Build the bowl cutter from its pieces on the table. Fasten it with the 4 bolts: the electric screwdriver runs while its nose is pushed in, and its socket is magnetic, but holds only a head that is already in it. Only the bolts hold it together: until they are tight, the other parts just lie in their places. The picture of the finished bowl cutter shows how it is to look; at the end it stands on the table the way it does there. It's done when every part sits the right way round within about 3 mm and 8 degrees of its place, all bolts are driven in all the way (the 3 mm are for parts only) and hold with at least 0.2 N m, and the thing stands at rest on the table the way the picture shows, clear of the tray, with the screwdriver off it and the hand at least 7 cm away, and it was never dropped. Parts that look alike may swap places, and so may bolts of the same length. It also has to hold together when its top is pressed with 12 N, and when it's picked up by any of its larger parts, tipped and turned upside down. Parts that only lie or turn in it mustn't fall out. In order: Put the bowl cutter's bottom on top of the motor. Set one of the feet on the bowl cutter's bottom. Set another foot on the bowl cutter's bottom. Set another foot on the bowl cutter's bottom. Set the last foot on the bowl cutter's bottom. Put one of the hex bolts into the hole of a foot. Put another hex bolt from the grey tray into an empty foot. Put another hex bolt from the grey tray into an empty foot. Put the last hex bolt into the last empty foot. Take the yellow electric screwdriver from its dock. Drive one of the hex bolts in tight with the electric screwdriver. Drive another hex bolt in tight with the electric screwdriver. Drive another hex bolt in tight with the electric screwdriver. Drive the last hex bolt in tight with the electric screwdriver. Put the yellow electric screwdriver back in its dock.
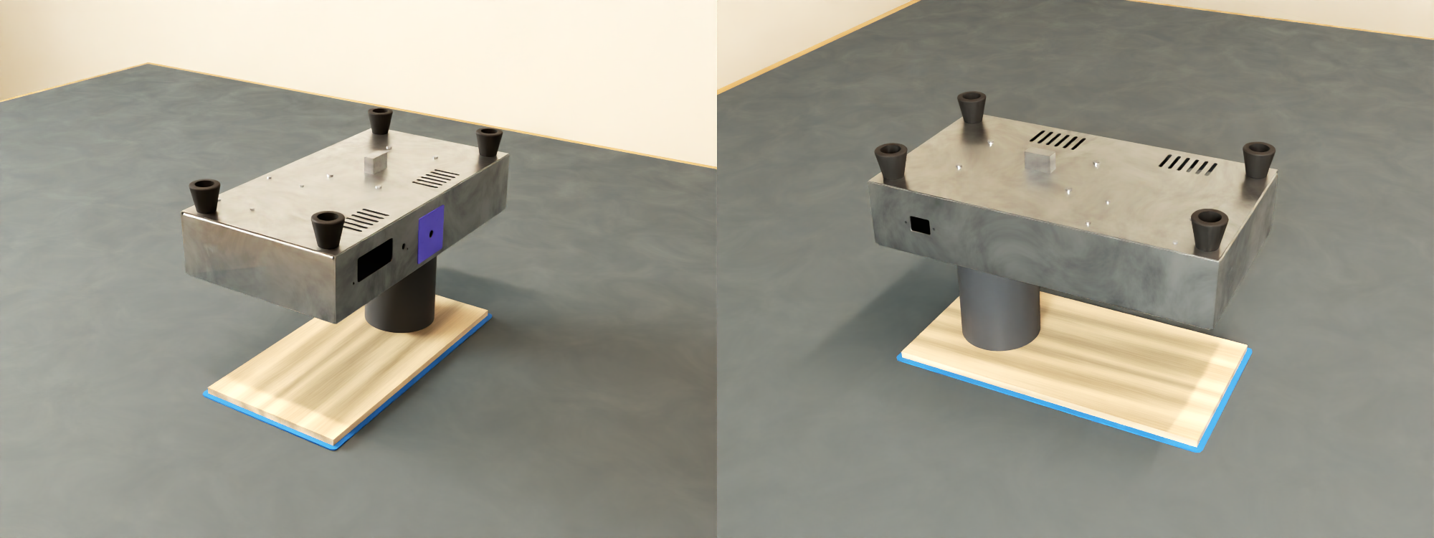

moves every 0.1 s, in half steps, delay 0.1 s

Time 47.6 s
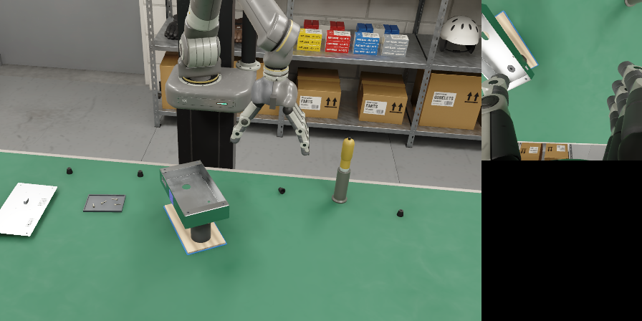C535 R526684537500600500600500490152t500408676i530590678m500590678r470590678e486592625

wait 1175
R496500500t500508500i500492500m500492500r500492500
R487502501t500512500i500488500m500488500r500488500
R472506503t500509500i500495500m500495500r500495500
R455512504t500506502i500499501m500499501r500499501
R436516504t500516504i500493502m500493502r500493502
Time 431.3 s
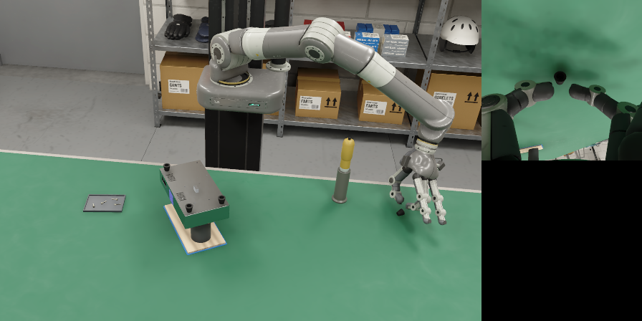C535 R630752559477592469541481411020t500477658i530624657m500520660r470625657e563643603

R495510497
R493516496
R495520497
R497520498500502500500
R498514499
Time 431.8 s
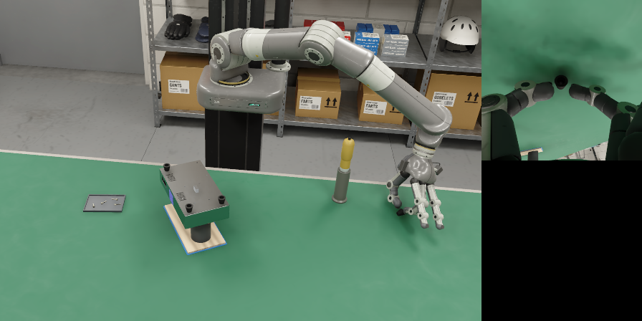C535 R629756558477592470541481411020t500477658i530624657m500520660r470625657e563644602

R498508499500500500500
R498504499
hold
Rt500501500
R500500500i500499501m500498499r500499501
Rt500503499i500493505m500496498r500493506
Ri500493506
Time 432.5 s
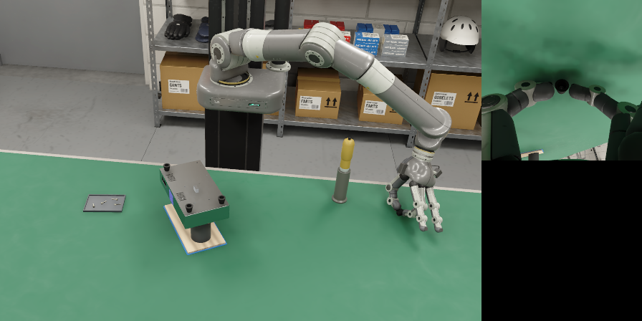C535 R629758557476592470540481411019t500478658i530624657m500520660r470624657e563646602

Ri500492506m500497499r500492506
Rt500502499i500492506m500497499r500492506
Ri500492506r500492506
Ri500492505m500498500r500492505
Rt500502500i500492505m500498500r500492505
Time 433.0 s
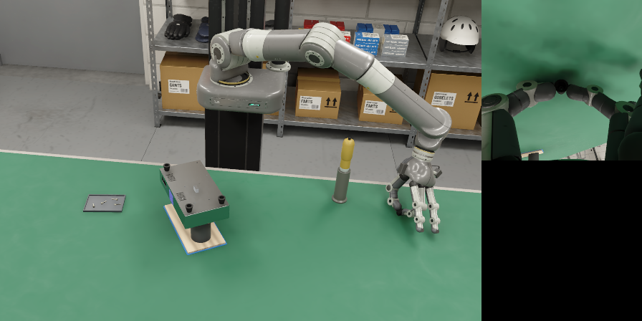C535 R629758557476592470540481411014t500480657i530613666m500516658r470613666e563646602

Ri500492505r500492505
Rt500503499i500492504m500497499r500492504
Rt500503499r500494503
hold
Rm500496499
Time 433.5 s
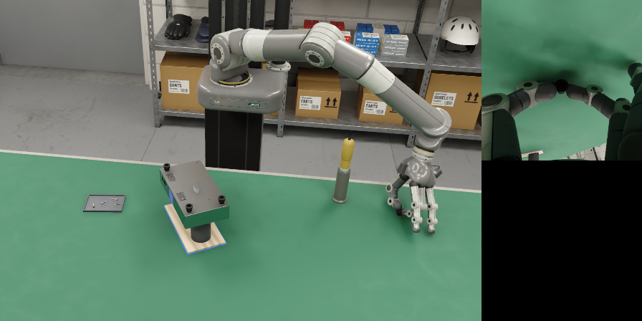C535 R629758557476592470540481411013t500481657i530601673m500516659r470601673e563646602

hold
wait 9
Rm500496498
hold
hold
hold
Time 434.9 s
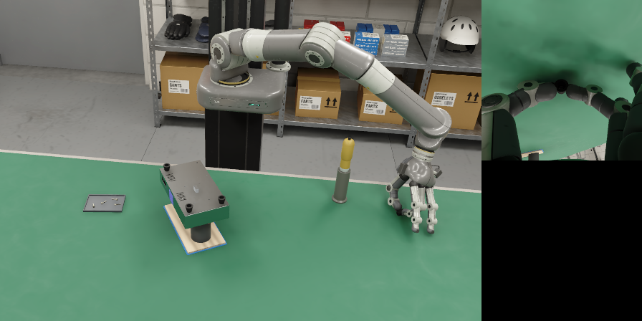C535 R629758557476592470540481411012t500481657i530600673m500516659r470600673e563646602

hold
R500492500
R500482500t500502500i500501500
R497464501r500501500
R494448501i500501500e484468499
R490424501506492502500t500503499i500501500
R486406500514482504500
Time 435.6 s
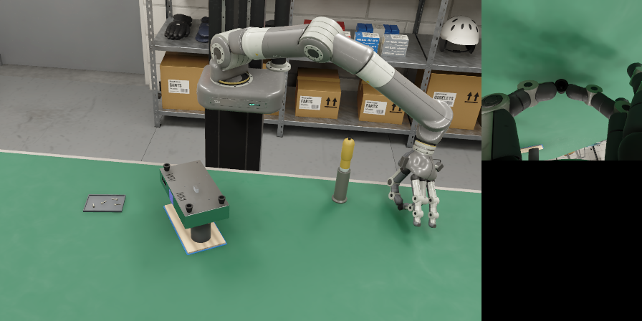C535 R629751558477592469540481411012t500481658i530601673m500516659r470601673e561641602

R485396498520476506500r500501499
R487396499523472508500
R487398499525472509500
R487398501525472509500e482478505
R486396500523472508500
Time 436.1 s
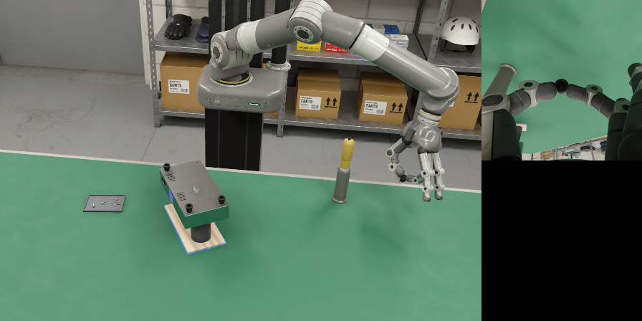C535 R625723557477596481561498420012t500481658i530602673m500516659r470602673e553628603

R484398499523470508500i500501499
R478400500523470508500
R471402501525472509500
R457408501525472509500
R445416501522470509500
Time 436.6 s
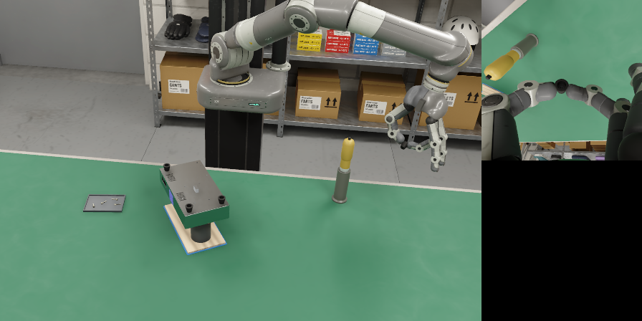C535 R619695557475597496580518443012t500481658i530603672m500516659r470602672e550622606

R431426504522470509500
R420438506525472509500e464470501
R410454504525472509500
R402470502525472509500
R398482504524472511500
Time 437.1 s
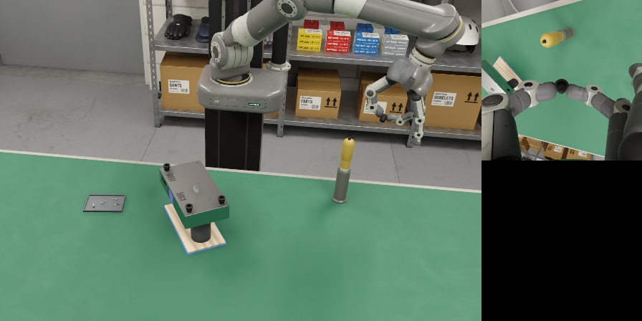C535 R599676558468594508590533473012t500481658i530603672m500516659r470602672e541613608

R399492507524470511500
R399498507525470509500
R397502506523472508500
R395502505523472508500e451476509
R397502506525472509500
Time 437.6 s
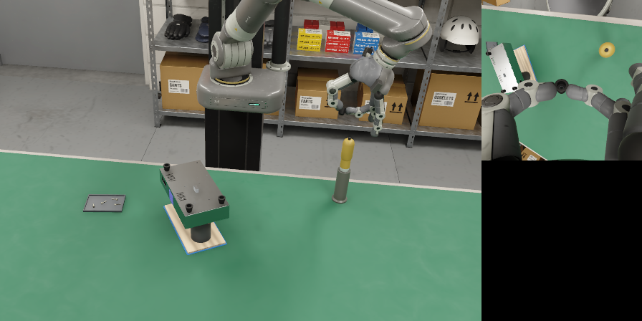C535 R571674559457589518590542507012t500481658i530603672m500516659r470602672e527603611

R397502506524470511500
R397502506522470509500
R396500507523472508500
R394500506523472508500
R397502506523470508500
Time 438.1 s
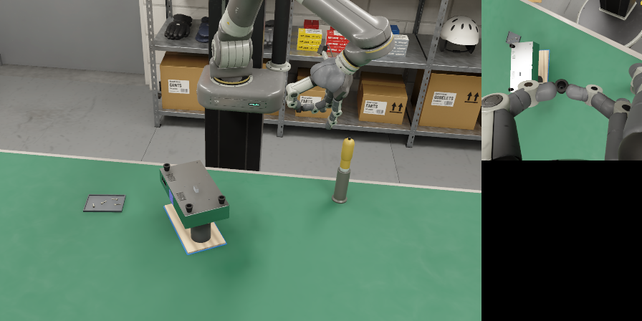C535 R543674561446581523581543541012t500481658i530603672m500516659r470602672e515596616

R399502507525470509500
R398502504524470511500
R398504504522470509500e470486521
R397510506523470508500
R399516507523470508500
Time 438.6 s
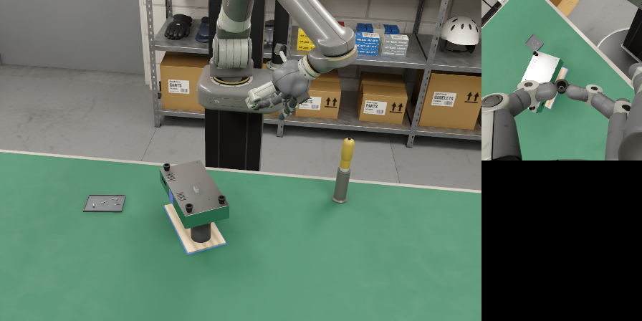C535 R515675562433571523562535571012t500481658i530603672m500516659r470602672e507591623

R401526506523470508500
R406538507523472508500
R414554505522472507500
R427570506522470507500
R445584505523468508500
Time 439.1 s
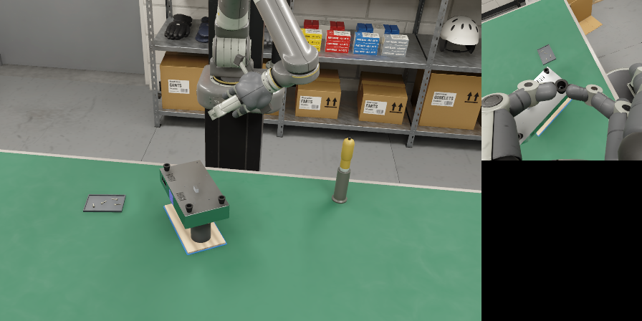C535 R489684564423562518537520591012t500481658i530603672m500516659r470602672e502589627

R460594503522470507500
R470596502520474506500
R477588502517478504500e490532444
R485574502509486501500
R492558502
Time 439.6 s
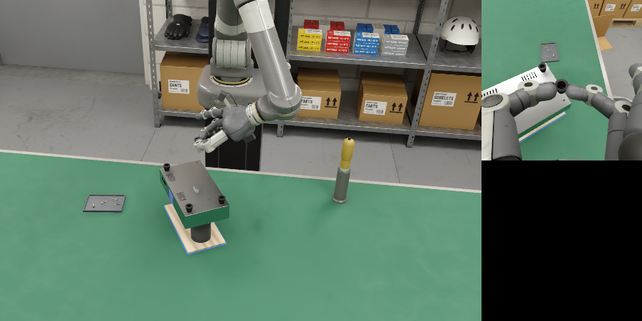C535 R478708565416554509512502599012t500481658i530603672m500516659r470602672e499596614

R497540501
R500524500
R500512500
hold
hold
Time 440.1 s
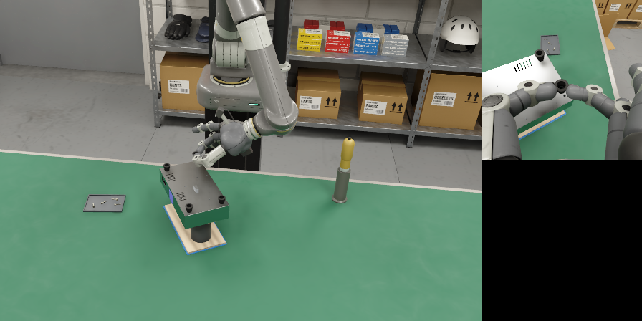C535 R477719565416554508510501599012t500481658i530603672m500516659r470602672e499601607

hold
hold
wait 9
R500502500497500501500
R499506502m500496499
R499512502496500500500
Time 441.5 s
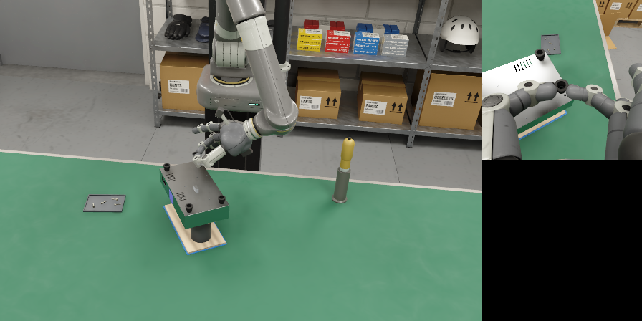C535 R477719565416554507510502599012t500481658i530603672m500516659r470602672e499601608

R501516503494500498500
R501514503496500500500
R499510502
R500506500
R500504500
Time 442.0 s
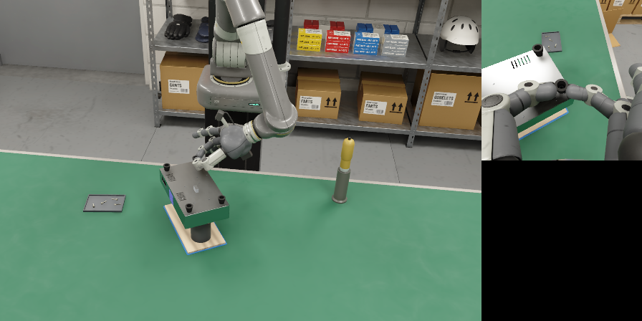C535 R477722566416554506510505599012t500481658i530603672m500516660r470602672e499602606

hold
Rt500502499m500497499
Rt500501500m500499500
Rt500499500m500501500
Rt500497500m500503500
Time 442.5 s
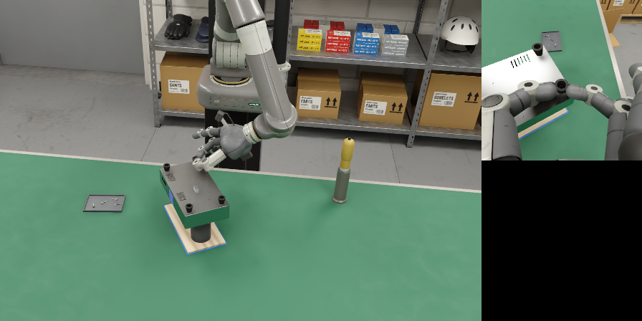C535 R477723566416554506510505599012t500481658i530603672m500516660r470602672e499602606

Rt500496500m500504500
Rt500496500
Ri500508495m500503500r500508495
Ri500514491r500514491
Ri500517489r500515490
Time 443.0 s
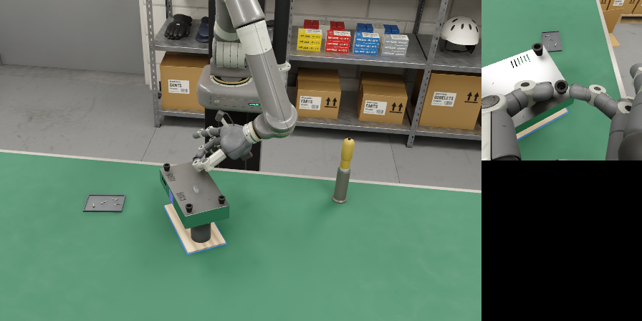C535 R477723566416554506510505599021t500477658i530606670m500521660r470606670e499602606

Ri500513490r500512492
Ri500508493r500509493
Ri500503497r500507495
Ri500503497
Ri500503497
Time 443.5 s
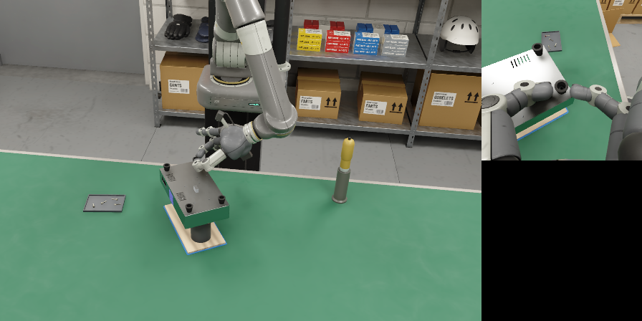C535 R477723566416554506510505599022t500476658i530619662m500521660r470623658e499602606

hold
Ri500506494
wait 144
R503492499
R506484499t500504500m500497500
R501472498t500505500m500495500
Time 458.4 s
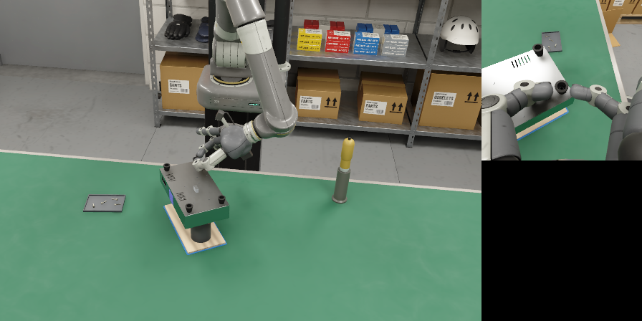C535 R477721565416554505510505599022t500476658i530619662m500521660r470624657e499602606

R492464497501500498500t500505500
R468468494504500490500t500504500m500495500
R448480493508500479500t500499500m500499500e453472544
R449490494504510472500t500502498i500505496m500494497r500498502
R461494494498522470500t500507496i500501499m500488494r500495505
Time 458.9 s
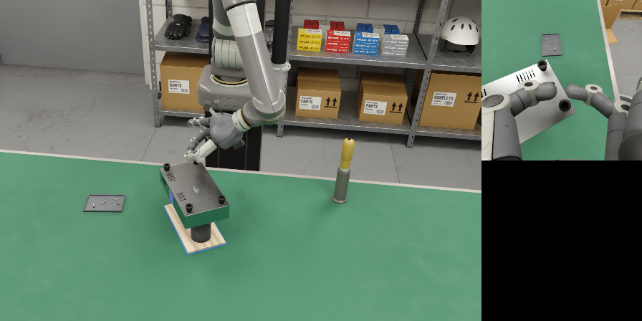C535 R470715564423563509511500599012t500481658i530619662m500516660r470624657e494596615

R471496493494536475500t500510494i500497503m500484491r500493506
R472496492494546480500t500509496i500493506m500488494r500492507
R468498491494550484500t500498503i500505496m500508505r500504496
R468498494494550487500i500506495
R471498493491550487500i500509492r500505496
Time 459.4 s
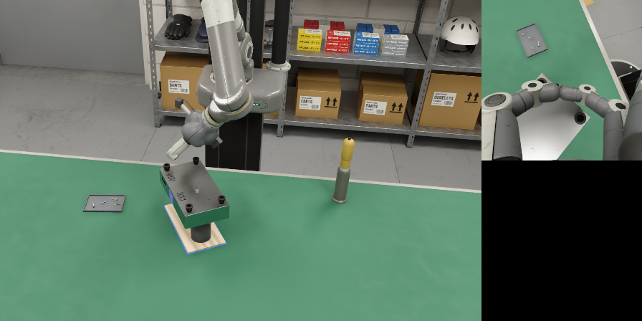C535 R461714563445578530549501587000t500486656i530618663m500508657r470618663e484595617

R470498495491550487500t500498501m500504502r500505496
R467496496490550489500r500505496
R467498496489550491500i500504496r500503497
R469498497489550491500r500502498
R471498498488550492500
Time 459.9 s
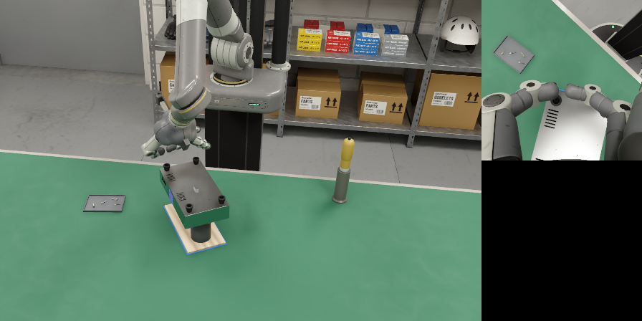C535 R453713562472586543584500554007t500484658i530621660m500514660r470623658e475599616

R471498498487550494500
R471498498488550497500
R471498498488552497500e467504515
R471500498487552499500
R468500499487550499500
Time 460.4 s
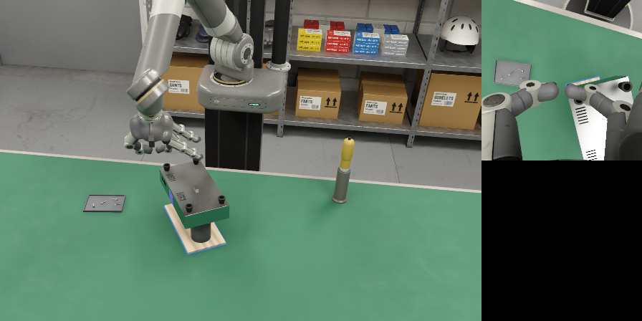C535 R445713561497591540600501507008t500484658i530621660m500514660r470624657e467600618

R472498499486550500500
R472498499487550501500
R471500501489550502500
R471502498488550504500
R472500499490552505500
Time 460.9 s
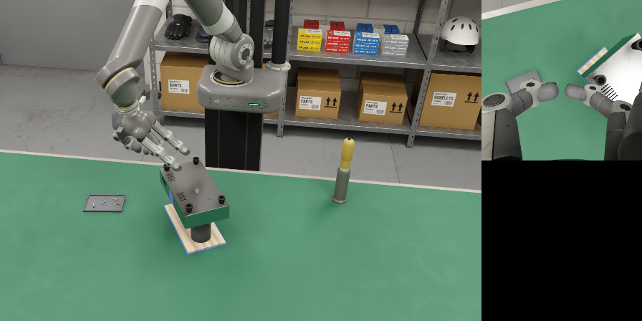C535 R437713561512596527591500459008t500484658i530621660m500514660r470624657e462599623

R472500499491552506500
R473502497490550508500
R474504500490550508500
R474504500493550507500
R474504500495550508500
